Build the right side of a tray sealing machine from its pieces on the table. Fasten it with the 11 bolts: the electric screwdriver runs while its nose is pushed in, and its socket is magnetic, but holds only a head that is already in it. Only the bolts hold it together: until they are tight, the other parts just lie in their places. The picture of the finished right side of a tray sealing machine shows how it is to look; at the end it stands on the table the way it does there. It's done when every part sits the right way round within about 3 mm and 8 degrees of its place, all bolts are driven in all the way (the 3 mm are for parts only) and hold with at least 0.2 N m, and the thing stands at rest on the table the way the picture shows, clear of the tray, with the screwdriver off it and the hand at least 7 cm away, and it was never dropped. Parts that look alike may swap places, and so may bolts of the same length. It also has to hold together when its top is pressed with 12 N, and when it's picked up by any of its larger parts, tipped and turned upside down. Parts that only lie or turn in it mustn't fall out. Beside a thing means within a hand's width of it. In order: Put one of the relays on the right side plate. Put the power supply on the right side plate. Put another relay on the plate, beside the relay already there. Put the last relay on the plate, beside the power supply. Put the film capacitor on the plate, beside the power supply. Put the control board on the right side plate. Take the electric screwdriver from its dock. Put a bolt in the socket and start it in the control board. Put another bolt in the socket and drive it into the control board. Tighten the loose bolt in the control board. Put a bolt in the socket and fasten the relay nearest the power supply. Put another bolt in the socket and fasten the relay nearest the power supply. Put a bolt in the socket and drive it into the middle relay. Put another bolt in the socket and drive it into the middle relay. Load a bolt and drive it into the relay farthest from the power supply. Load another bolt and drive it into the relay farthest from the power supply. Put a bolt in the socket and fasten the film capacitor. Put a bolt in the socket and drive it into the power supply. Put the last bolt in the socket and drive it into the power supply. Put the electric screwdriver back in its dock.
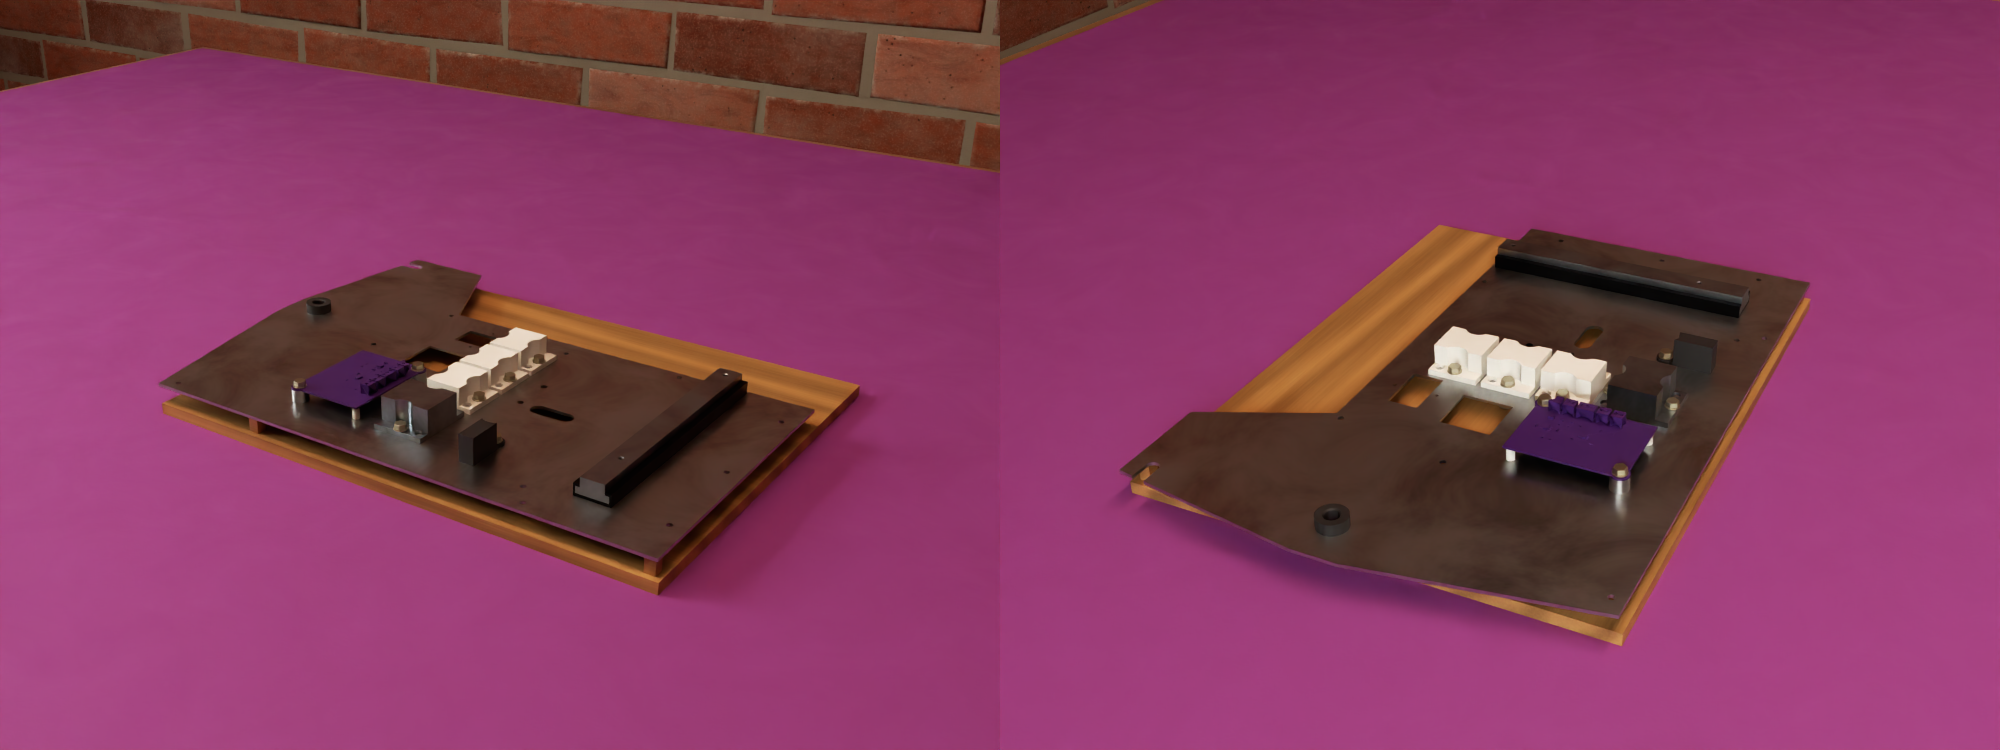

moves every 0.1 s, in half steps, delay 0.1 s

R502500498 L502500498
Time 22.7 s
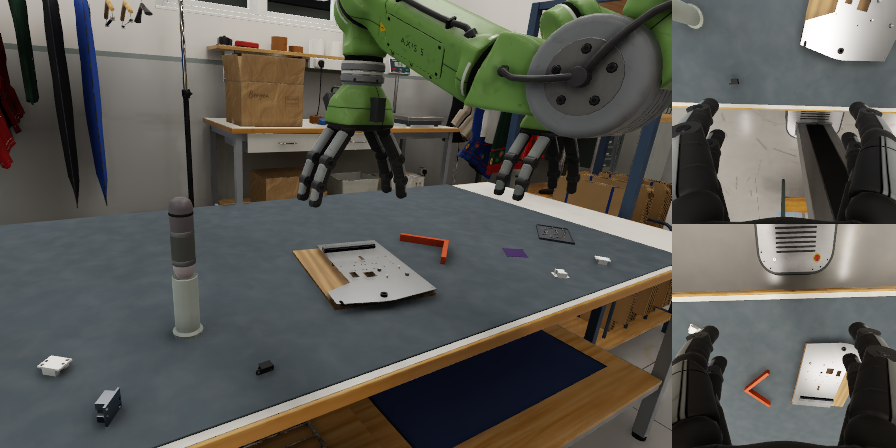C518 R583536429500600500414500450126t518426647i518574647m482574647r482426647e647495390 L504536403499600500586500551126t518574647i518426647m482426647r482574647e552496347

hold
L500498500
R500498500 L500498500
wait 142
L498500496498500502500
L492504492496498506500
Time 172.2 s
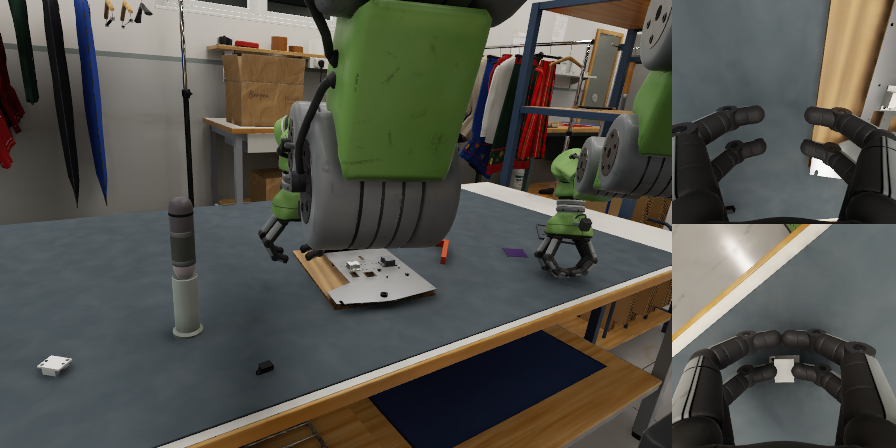C518 R634598476498596471401501510000t518492631i518505631m482515631r482485631e610525422 L478584450498600505593500537035t518525631i518475630m482475631r482525630e494516371

Rt500504499
Rt500500499i500496498m500497499r500503499
Rt500502497i500493495m500494497r500506497
Rt500504496i500490494m500491496r500509496
hold
Ri500492495
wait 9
R500494496 L498498496500506500500
R500488496 L496494494500514500500e498508502
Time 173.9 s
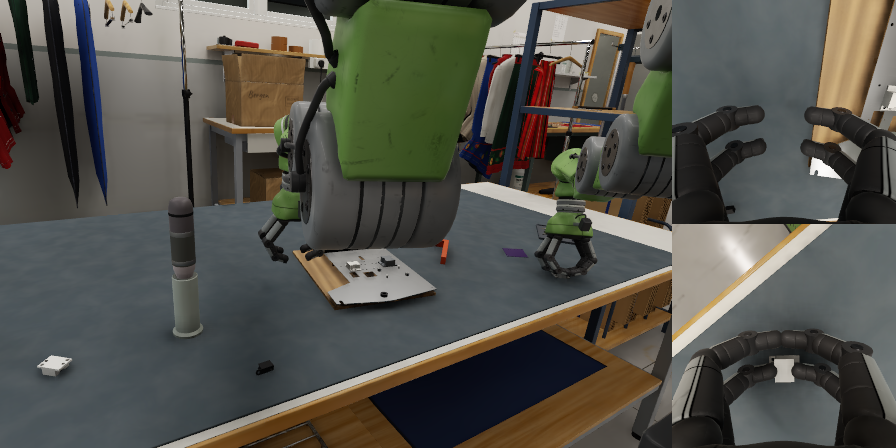C518 R634598476498596471401501510000t518492630i518504630m482515631r482485631e610525422 L478584450498600505593500537035t518525631i518475630m482475631r482525630e494516371

R500478498 L492490492500532502500
R498466500 L485486489498554502500
R490458496500496500500 L481482487498572502500
R476458495502488502500 L477480485498584502500
R458464496504478502500 L477478483498590504500
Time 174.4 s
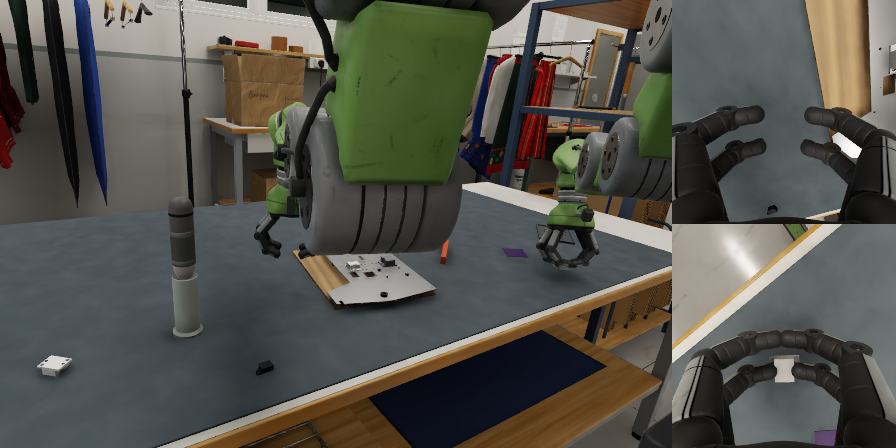C518 R634592476499596471400501509000t518492630i518504630m482515631r482485631e609523421 L476582448498600505600502498035t518525631i518475630m482475631r482525630e493518370

R438474495506466504500 L479476483498592504500
R420486494506458506500 L479478483496592502500
R410492494508454506500 L479478483496592502500e490508502
R408494494508452504500 L479476485498592502500
R406492492506450504500 L477478483498592502500
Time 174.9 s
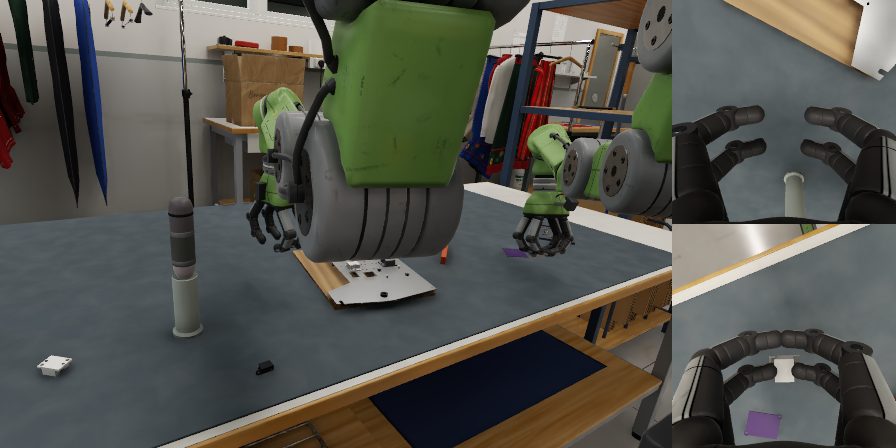C518 R616586475504597478403499476000t518492630i518504630m482515631r482485631e599526413 L470576444499600503563503422035t518525631i518475630m482475631r482525630e490519368

R406490492506450502500 L477476483498592502500
R405494490504450502500 L479478481496592500500
R403494490504450502500 L479478483496592500500
R404490492504450500500 L477478483498592500500
R404490494504448500500 L479480483498588500500
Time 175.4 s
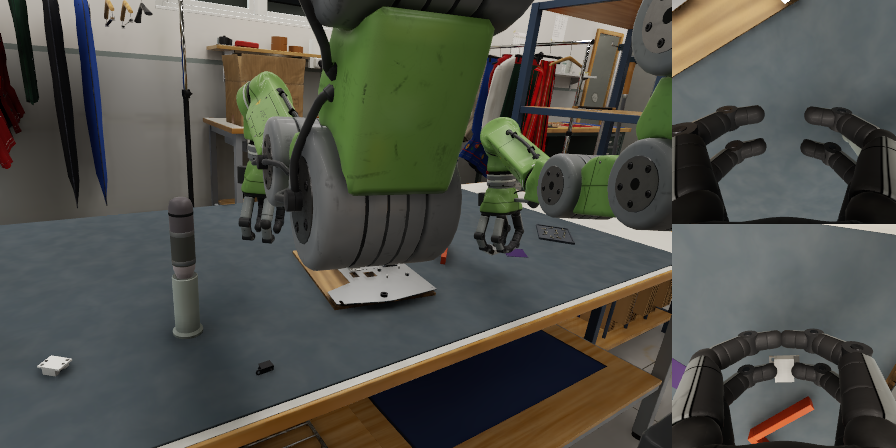C518 R590584473511599488425500434000t518492630i518504630m482515631r482485631e587531404 L464570440500600501481501402035t518525631i518475630m482475631r482525630e488520367

R404488494502450498500 L481480485498580502500e490508504
R402488496502450498500 L485484489498562502500
R402488500502450496500 L492488492498540500500
R402490500502450496500 L496492496500522500500
R402492498500450494500 L498498496
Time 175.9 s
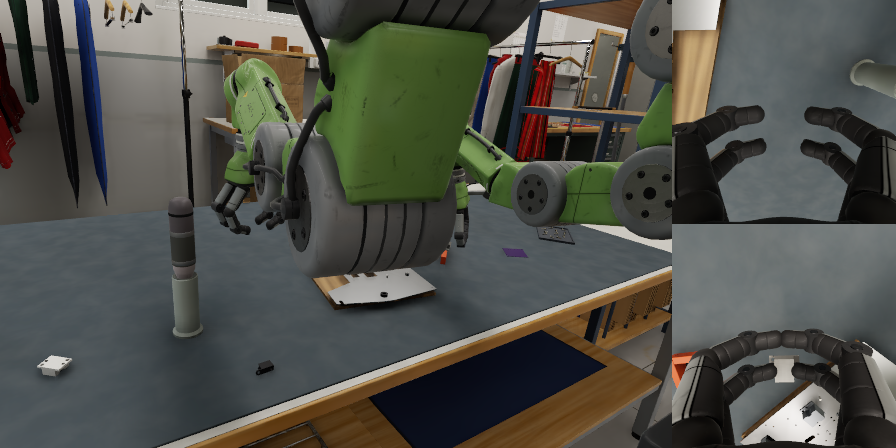C518 R563581473519598497465504407000t518492630i518504630m482515631r482485631e577533402 L459565437500600499425499434035t518525631i518475630m482475631r482525630e486521367

R402490496500450492500 L500498496500502500500
R400490498500450492500
R398492499498452492500
R400494498498454492500
R416502498500460492500
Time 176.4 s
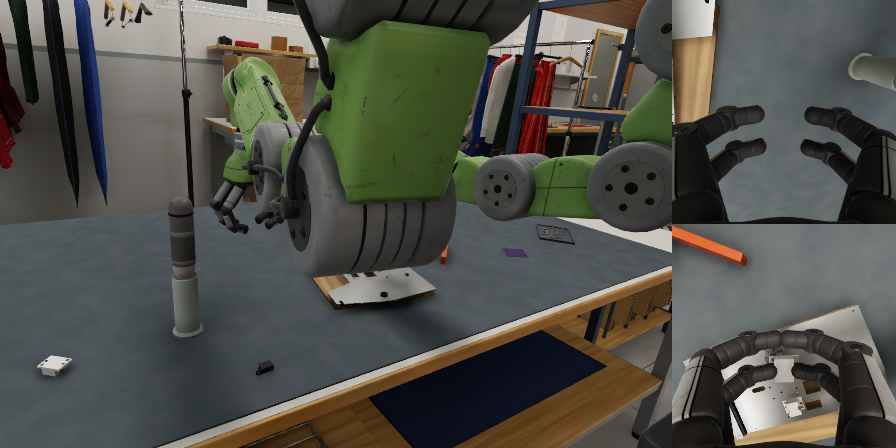C518 R533579472526596507516503401000t518492630i518504630m482515631r482485631e559530406 L459565437500600499422499437035t518525631i518475630m482475631r482525630e486522366

R440516497500470494500
R462528498500480498500
R482534499
R496532498500498502500
R502522498
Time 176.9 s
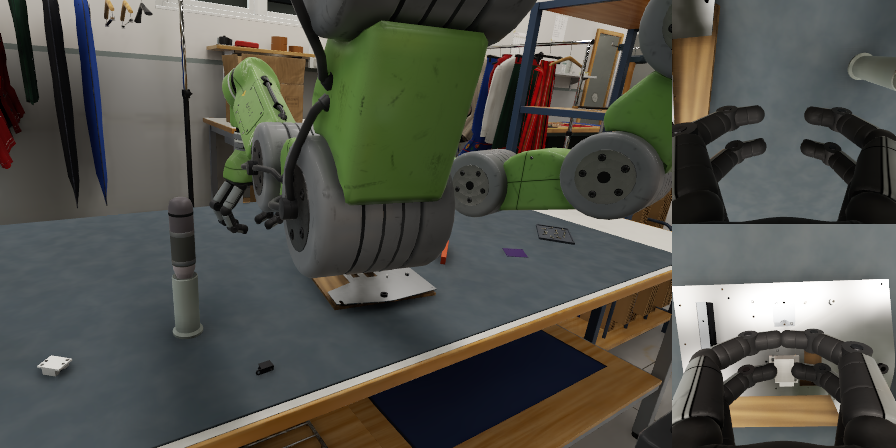C518 R521585472528595512536501407000t518492630i518504630m482515631r482485631e553531407 L459565437500600499422499437035t518525631i518475630m482475631r482525630e486522366

R502512498
hold
hold
hold
hold
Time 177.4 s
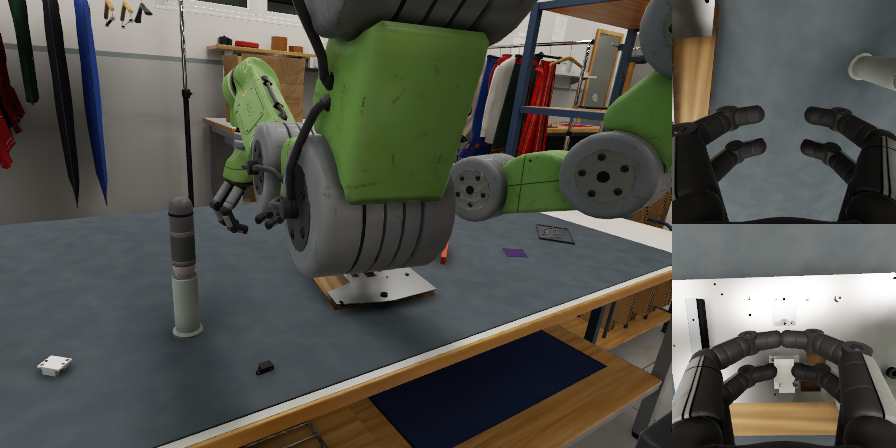C518 R521588472528595512536501407000t518492630i518504630m482515631r482485631e554533407 L459565437500600499422499437035t518525631i518475630m482475631r482525630e486521366

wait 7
R502500496
R502506496
R502512496500498500500
R502516496
R502518496
R502516498
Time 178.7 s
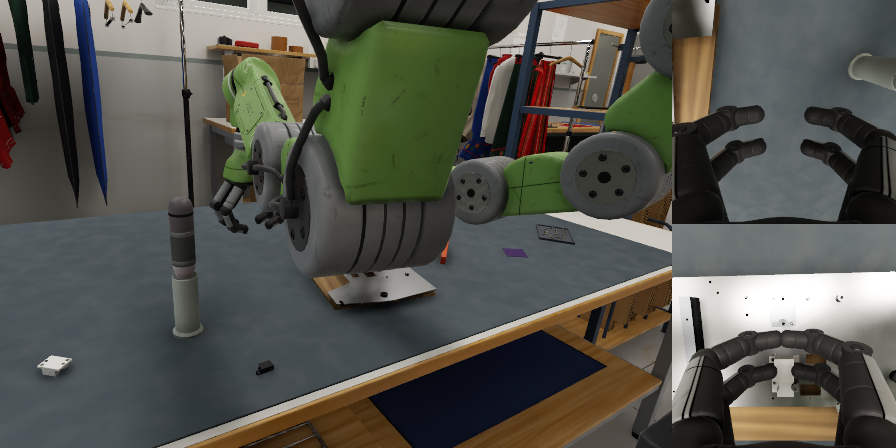C518 R521591472528595512537501407000t518492630i518504630m482515631r482485631e554534406 L459565437500600499422499437035t518525631i518475630m482475631r482525630e486521366

R502512500
R502508498
R502504498
R502502498
hold
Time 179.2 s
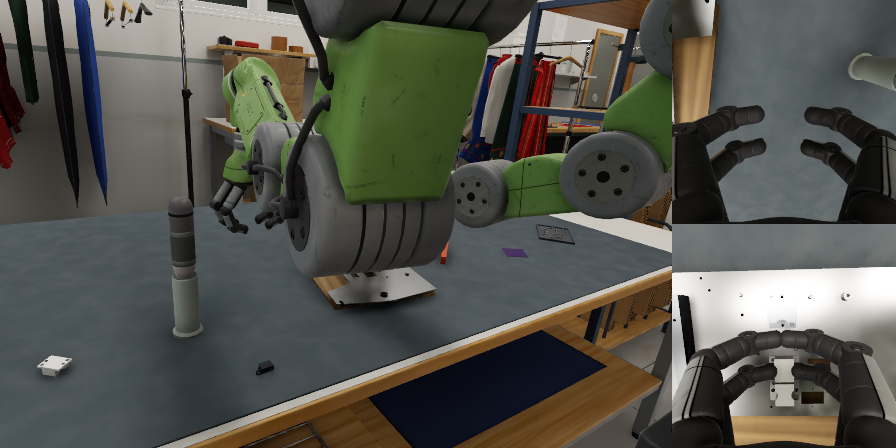C518 R521594472528595512537501407000t518493630i518503629m482514631r482485631e554535406 L459565437500600499422499437035t518525631i518475630m482475631r482525630e486521366

hold
Rm500492496r500508496
hold
hold
hold
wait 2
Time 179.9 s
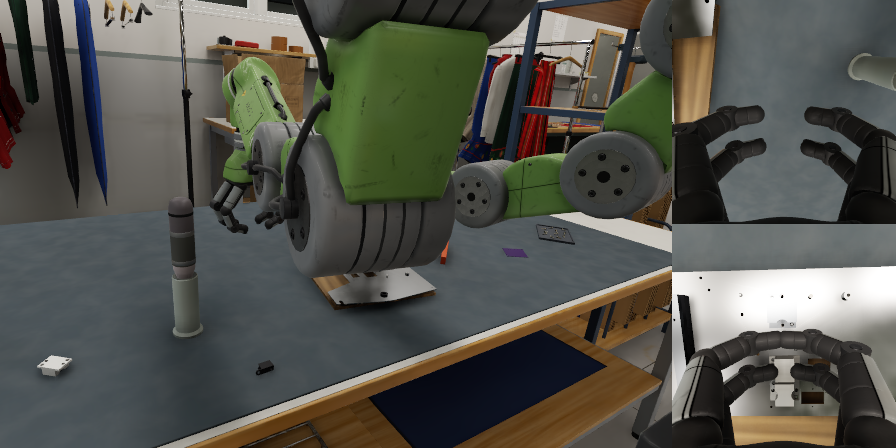C518 R521594472527595512537501407000t518493629i518502629m482513630r482486630e554535406 L459565437500600499422500437035t518525631i518475630m482475631r482525630e486521367

hold
hold
R502500498
Rt500498499i500502499m500498498r500503498
Rt500489501i500514501m500506500r500495500
Rt500484502i500521502m500510501r500490501
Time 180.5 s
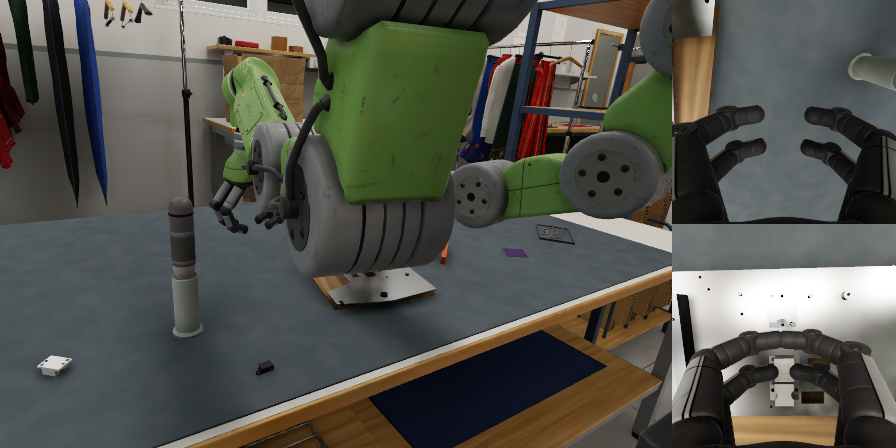C518 R521594472528595512537501407000t518493629i518502629m482513629r482486630e554535406 L459565437500600499422500437035t518525631i518475630m482475631r482525630e486521366

Rt500487502m500511502r500490502
Rt500493500
Rt500498500m500503500
hold
hold
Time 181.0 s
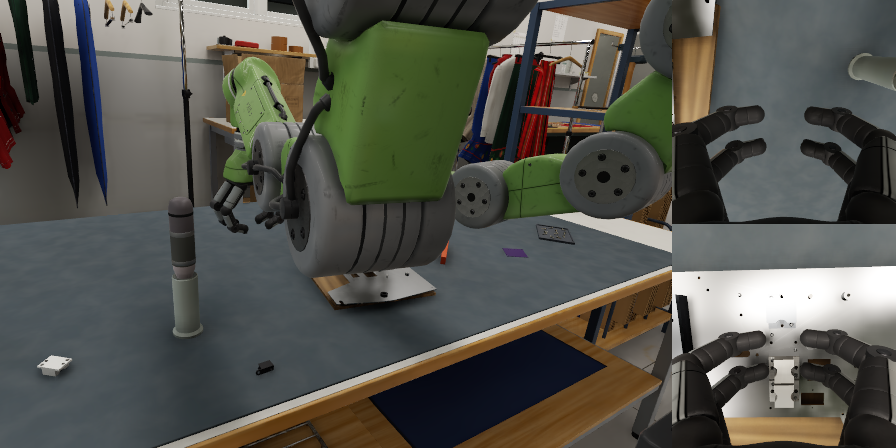C518 R521594472528595512537501407031t518477631i518523631m482524630r482476631e554535406 L459565437500600499422499437035t518525631i518475630m482475631r482525630e486521366

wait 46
Lt500503504i500496504m500496504r500504504
Lt500516512i500483513m500483513r500517513
Lt500533516i500466516m500465516r500535516
Lt500541510i500464511m500463511r500537511
Lt500530503i500471503m500471503r500529503
Lt500515499i500484499m500485499r500516499
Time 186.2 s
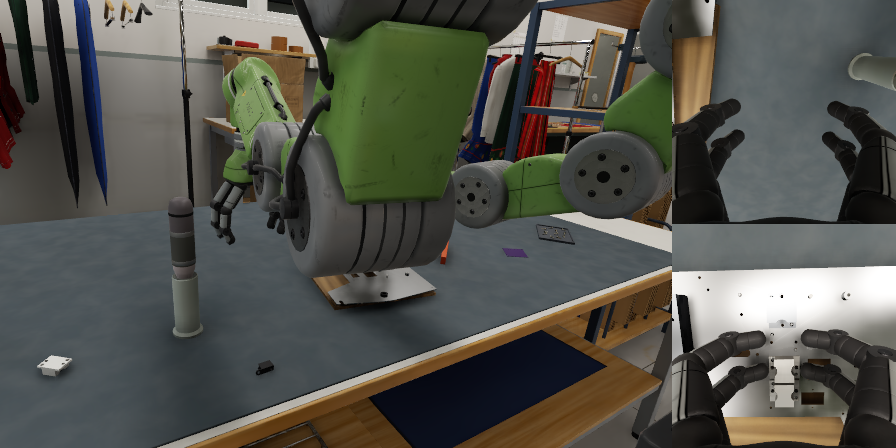C518 R521594472528595512537501407031t518477631i518523631m482524630r482476631e554535406 L459565437500600499422499437101t518559648i518442647m482441648r482558647e486521366

Li500493499
hold
Lm500499500
hold
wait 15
R502496498 L496498498t500495500i500506500m500505500r500494500
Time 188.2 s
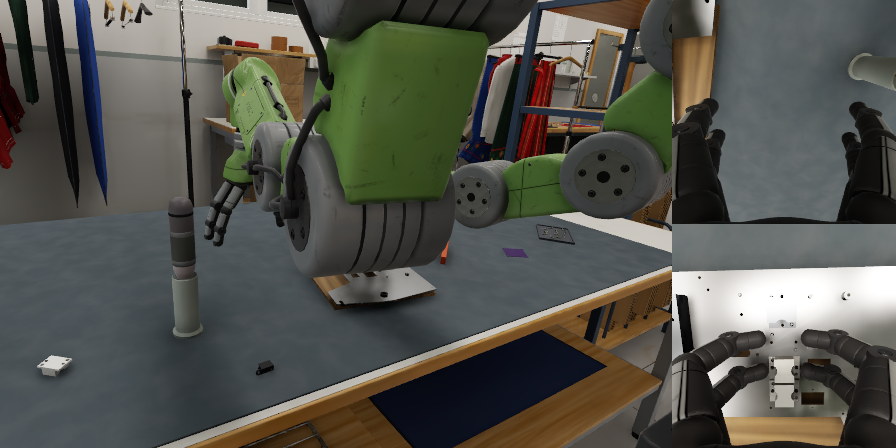C518 R521594472528595512537501407031t518477631i518523631m482524630r482476631e554535406 L459565437500600499422499437126t518574647i518426646m482426647r482574646e486521366

R502492498 L486496499500498498500t500489500i500511500m500511500r500489500
R502482498 L468492497500494498500t500488500i500512500m500511500r500488500
R502470498 L444486498500492498500t500491500i500512500m500510500r500489500
R500462498 L424482499500490498500t500494500i500512500m500511500r500488500
R500462498 L408478498500488498500t500495500i500512500m500511500r500488500
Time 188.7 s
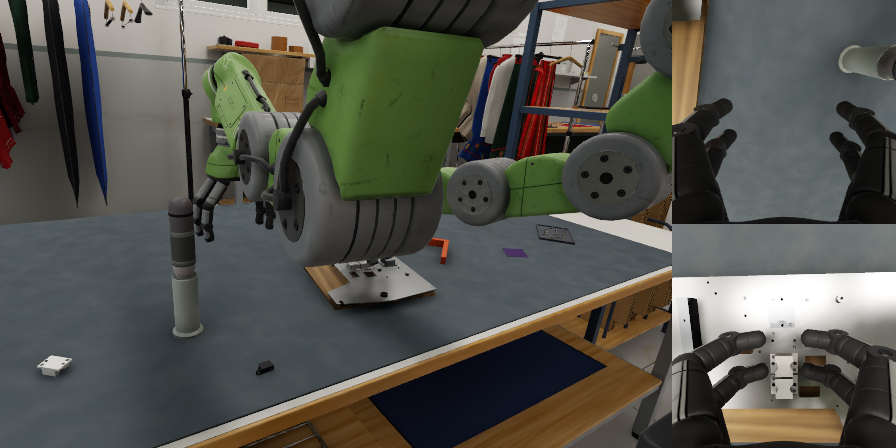C518 R521590472527595513537502407031t518477631i518523631m482524630r482476631e555534406 L449563437502600499425500433102t518560647i518442647m482440647r482559647e482519368

R500466498 L405478490500486498500t500495500i500512500m500510500r500488500
R502476498 L409478478500484498500t500493500i500512500m500511500r500488500
R502486498 L416478462500482498500t500492500i500512500m500511500r500488500
L423478443500478498500t500491500i500512500m500511500r500488500
L433482431500476496500t500491500i500512500m500511500r500488500
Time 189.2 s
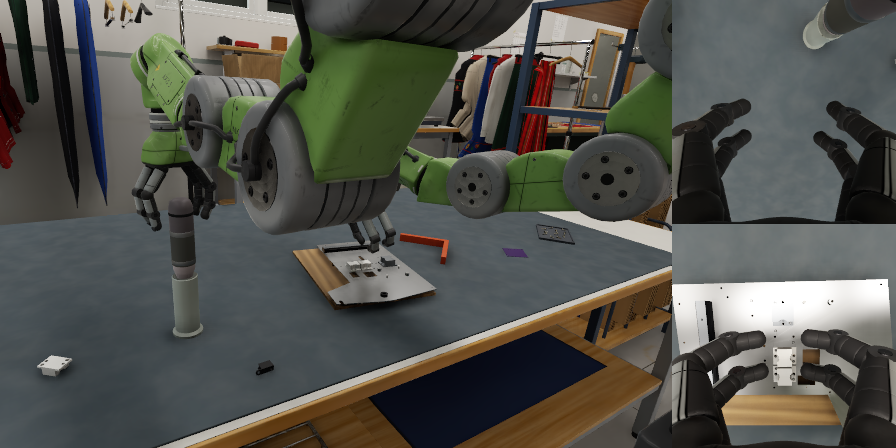C518 R521583472528595512537502407031t518477631i518523631m482524630r482476631e554531406 L425558431505600498436502423072t518549647i518460647m482458647r482540647e467511370

L444492420498474494500t500491500i500506500m500512500r500490500e470500463
R502498498 L456506416496474494500t500491500i500505500m500505500r500495500
L468520413496476496500t500489500i500504500m500506500r500497500
L476528411496476496500t500496500i500501500m500502500
L480532407496474494500t500497499i500508498m500510498r500492498e500512450
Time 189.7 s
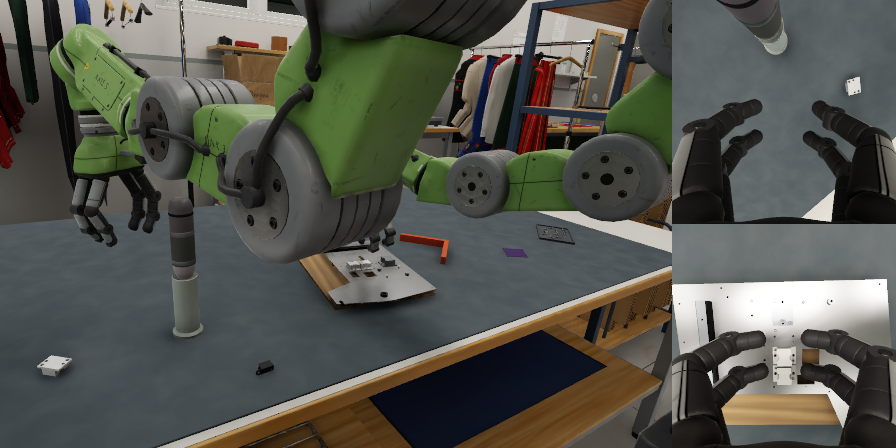C518 R521583472528595512537501407031t518477631i518523631m482524630r482476631e554531406 L412560409510599499456503410047t518534647i518471647m482470647r482529647e461512359

Re498500502 L482534405496474494500t500493498i500513497m500514496r500487497
L482538407494474494500t500491498i500515496m500515496r500486496
L482540411494476494500t500492499i500509498r500491498
L484530419496478496500t500501502i500490503m500490503r500510503
L489524434496482496500
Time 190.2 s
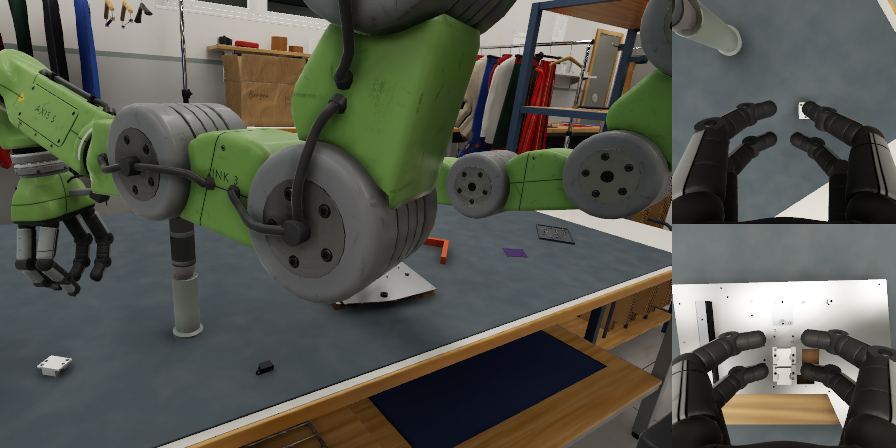C518 R521583472528595512537501407031t518477631i518523631m482524630r482476631e554531406 L407570384516599498479502402024t518525645i518485643m482485643r482515643e462517345

L494516456496488498500t500503501r500511502
L499508476
L502504490498498500500
hold
hold
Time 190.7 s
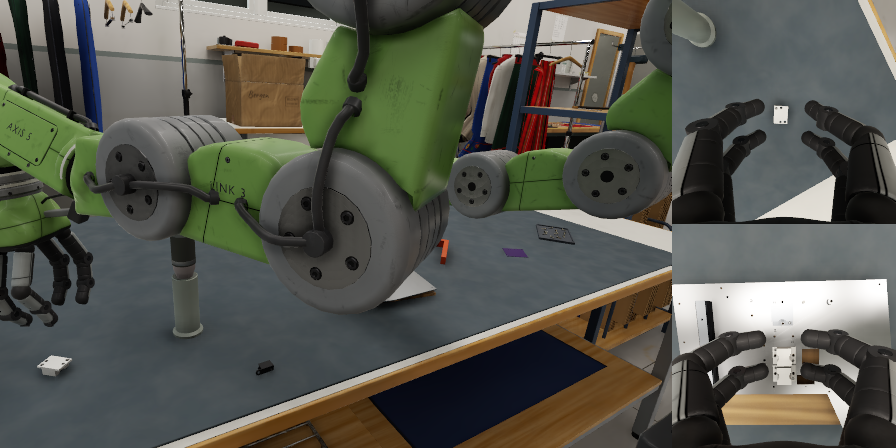C518 R521583472528595512537501407031t518477631i518523631m482524630r482476631e554531406 L405573375518598497488500401040t518528647i518472647m482473647r482528646e462519340

hold
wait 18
L502504502
L502514502
L504532504500502500500
L504548504
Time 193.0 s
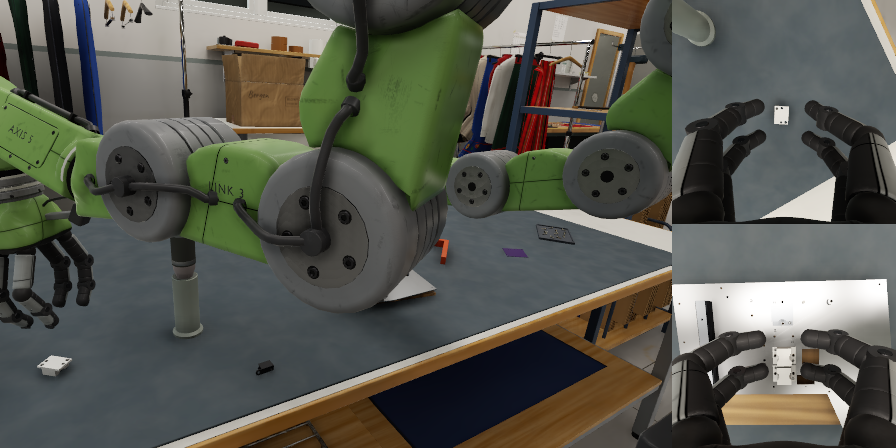C518 R521583472528595512537501407031t518477631i518523631m482524630r482476631e554531406 L405575375518598497487499401040t518528647i518472647m482473647r482528646e462520340

L502556504500502500500
L502556504500504500500
L502542502
L502526500
L504512500
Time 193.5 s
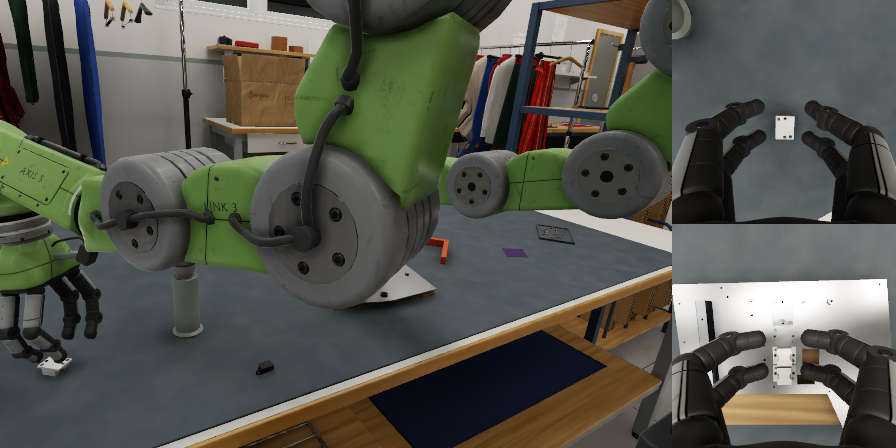C518 R521583472528595512537501407031t518477631i518523631m482524630r482476631e554531406 L405589377519598496485499401040t518528647i518472647m482473647r482528646e461527341

hold
hold
hold
hold
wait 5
L502500498
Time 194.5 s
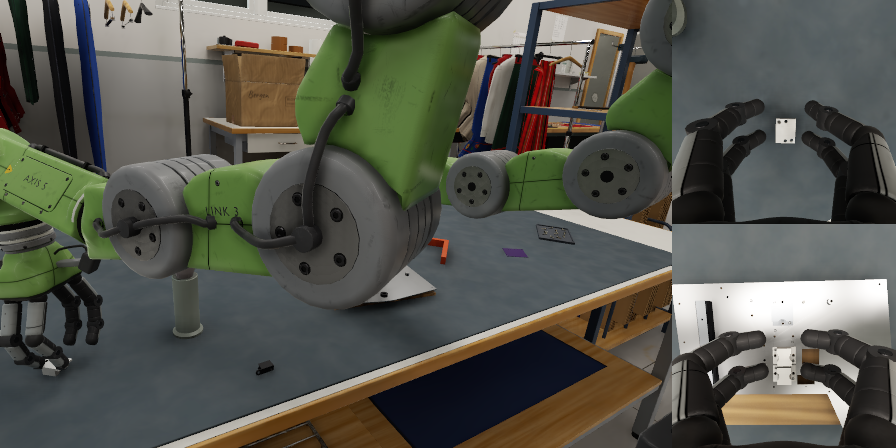C518 R521583472528595512537501407031t518477631i518523631m482524630r482476631e554531406 L405591377518598496485499401040t518528647i518472647m482473647r482528646e462528341

L502504498
L502508498502500500500
L500516498502500498500
L500520496
L502514496502500498500
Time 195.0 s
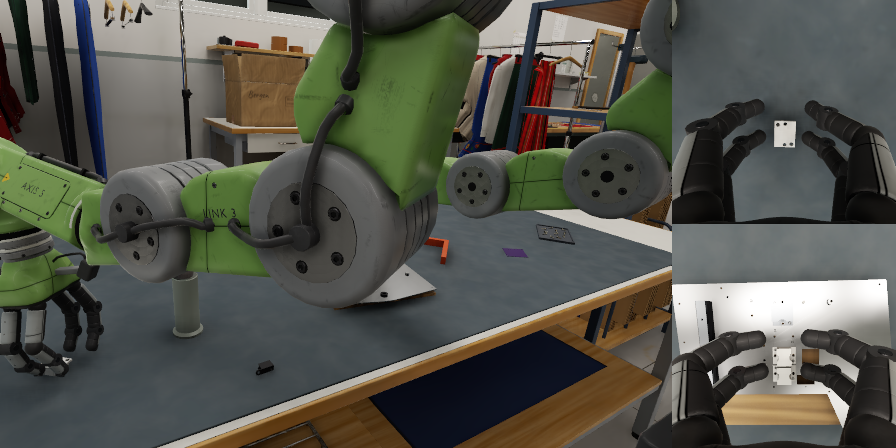C518 R521583472528595512537501407031t518477631i518523631m482524630r482476631e554531406 L405594376519598497485500401040t518528647i518472647m482473647r482528646e461529341

L504508498
hold
hold
Lt500498500i500502500m500502500r500499500
Lt500495500i500506500m500505500r500496500
Lt500495500m500505500
